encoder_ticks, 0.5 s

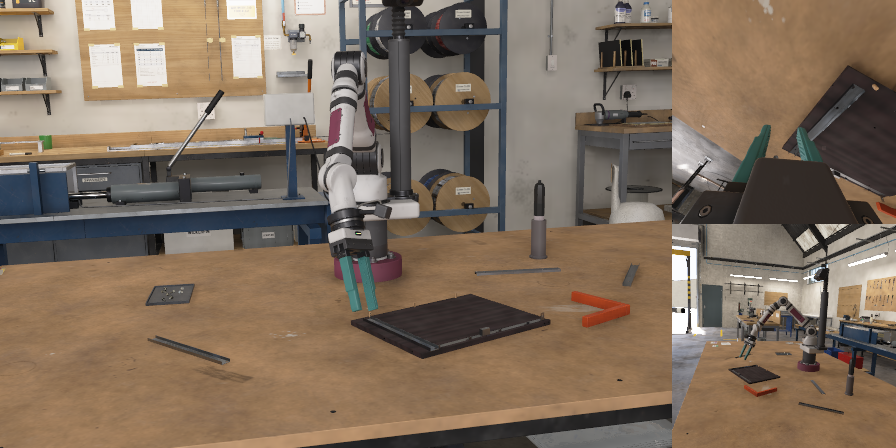R joints 20 40 103 39 23 72, 485 -117 73, 42 9 -90, -62 76 -21, 38. Camera 1698 -378 447, -97 17 -18, 18 98 -3
2276,2506,3224,2486,2307,2871,38

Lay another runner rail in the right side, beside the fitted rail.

2356,2538,3112,2195,2385,2729,45
